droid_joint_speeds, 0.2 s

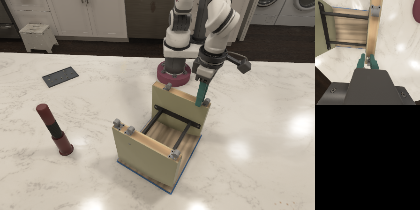R joints -7 19 103 -18 68 108, 374 46 199, -1 0 -100, -86 50 1, 15. Camera 796 -96 610, -69 2 -72, -1 100 4

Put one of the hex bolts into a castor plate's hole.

[0.08, -0.17, -0.07, -0.09, 0.29, -0.13, 0.81]
